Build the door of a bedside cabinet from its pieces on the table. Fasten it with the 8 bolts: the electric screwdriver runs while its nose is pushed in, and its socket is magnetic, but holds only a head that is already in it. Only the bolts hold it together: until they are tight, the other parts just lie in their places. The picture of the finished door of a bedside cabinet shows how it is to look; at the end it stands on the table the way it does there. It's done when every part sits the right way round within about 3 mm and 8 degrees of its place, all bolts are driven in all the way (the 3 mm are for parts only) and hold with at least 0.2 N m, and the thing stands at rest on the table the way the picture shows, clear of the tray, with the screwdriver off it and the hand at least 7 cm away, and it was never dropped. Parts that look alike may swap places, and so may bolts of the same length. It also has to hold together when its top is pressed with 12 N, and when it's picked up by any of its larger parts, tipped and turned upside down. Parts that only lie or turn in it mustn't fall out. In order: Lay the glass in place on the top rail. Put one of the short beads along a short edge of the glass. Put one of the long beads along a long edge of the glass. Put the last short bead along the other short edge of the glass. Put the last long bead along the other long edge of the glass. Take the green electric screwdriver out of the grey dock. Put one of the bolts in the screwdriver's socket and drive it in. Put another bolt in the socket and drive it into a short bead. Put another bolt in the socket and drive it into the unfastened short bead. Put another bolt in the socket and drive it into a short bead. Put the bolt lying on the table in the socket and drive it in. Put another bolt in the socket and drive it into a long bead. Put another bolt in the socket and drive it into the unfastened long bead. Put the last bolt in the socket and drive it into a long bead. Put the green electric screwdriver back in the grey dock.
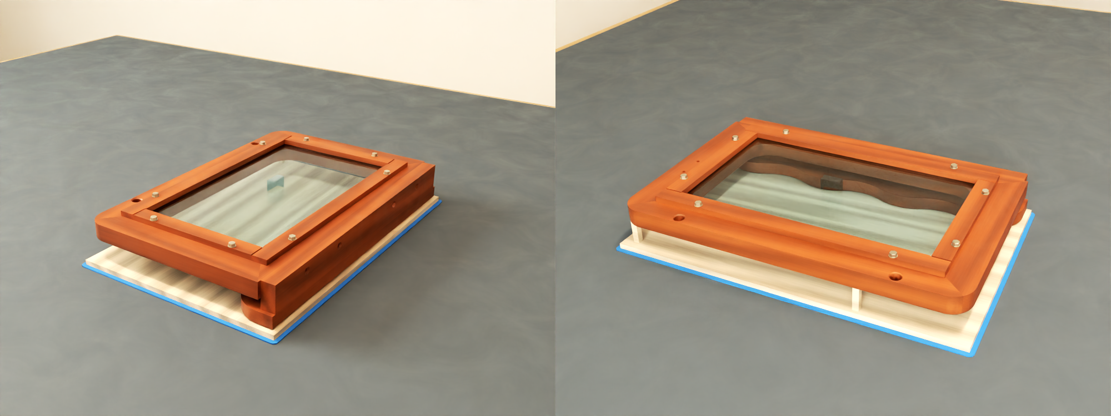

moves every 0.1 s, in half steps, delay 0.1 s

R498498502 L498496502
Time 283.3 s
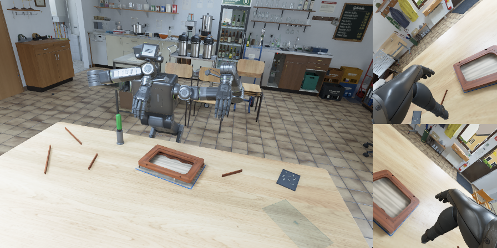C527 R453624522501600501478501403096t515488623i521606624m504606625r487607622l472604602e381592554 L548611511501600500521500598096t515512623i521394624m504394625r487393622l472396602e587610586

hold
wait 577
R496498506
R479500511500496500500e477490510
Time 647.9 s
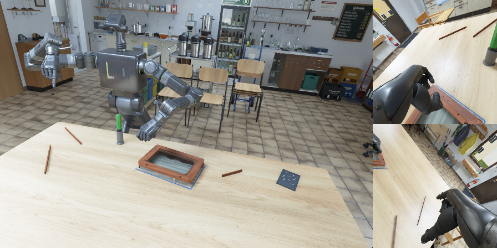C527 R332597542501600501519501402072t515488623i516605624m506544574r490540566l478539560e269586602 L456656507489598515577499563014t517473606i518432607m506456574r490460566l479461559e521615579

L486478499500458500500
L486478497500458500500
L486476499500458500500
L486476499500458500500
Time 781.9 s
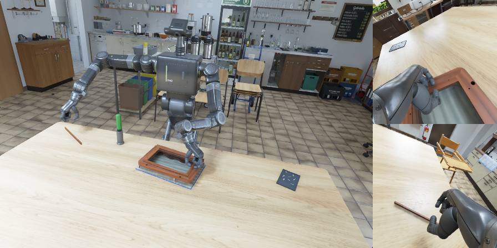C527 R330668565515598487429502430013t518527606i517567608m506544574r490540566l478539559e359588659 L520683484485596476407495537004t518466606i518439607m507455563r490457556l478458551e557647564

hold
hold
hold
hold
hold
hold
hold
hold
hold
Lt501494497
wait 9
Li502508496
hold
hold
L498500502
hold
hold
hold
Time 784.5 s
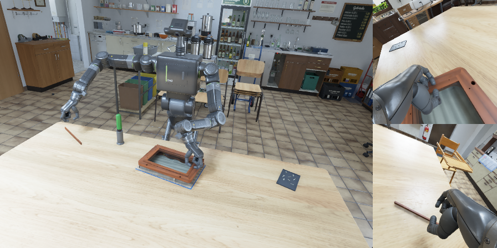C527 R330668565515598487429502430013t518527606i517567608m506544574r490540566l478539559e359588659 L520683484485596476407495537004t518466606i519439607m507455563r490457556l478458551e557647564

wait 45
Lt501494498
hold
hold
hold
Li501508495
hold
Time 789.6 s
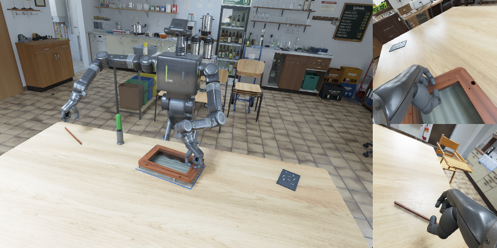C527 R330668566515598487429502430013t518527606i517567608m506544574r490540566l478539559e359588659 L520683484485596476407495537003t518466606i519439607m507455563r490457556l478458551e557647564

hold
hold
hold
hold
hold
hold
hold
hold
hold
hold
Li501508496
hold
hold
hold
hold
hold
hold
hold
hold
hold
hold
hold
hold
hold
hold
hold
hold
hold
hold
hold
hold
hold
hold
Lt501494497
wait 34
R500500498t499499501 Lt500496498i500506497
R493508489 L500498502t500499499i500502499
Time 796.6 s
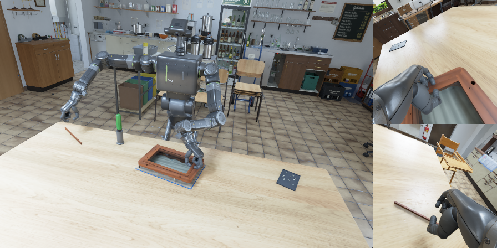C527 R330668565515598487429502430014t518527606i517567608m506544574r490540566l478539559e359588659 L520683484485596476407495537003t518465606i519439607m507455563r490457556l478458551e557647564

R483520479i500501500 Lt500501500i500499500
R470532468 L500498502t500502500
R463540459t500499500i500501500e496532442 L500494500t500503500i500498500
R461548455 L502476500t500504501i500497500
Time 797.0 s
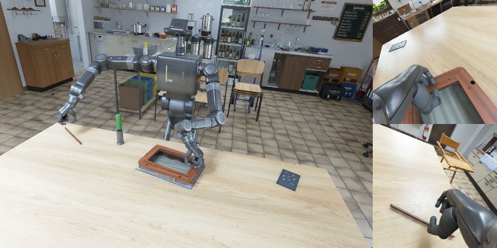C527 R325674560515598488429502430015t517526607i517568608m506544574r490540566l478539559e358593651 L520683485485596476407495537006t518467606i519437607m507455563r490457556l478458551e557647564

R465548455 L504456500500502500500t500505502i500495500
R472550464 L510438505500512500500t500504501i500497500m500501503r500501502l500501501
R480544475498500502500 L513434511502522500500t500503500i499498500m500501507r500504503l501503503
R489538487 L517442515502534498500m500502507r500501505l501502505e552486498
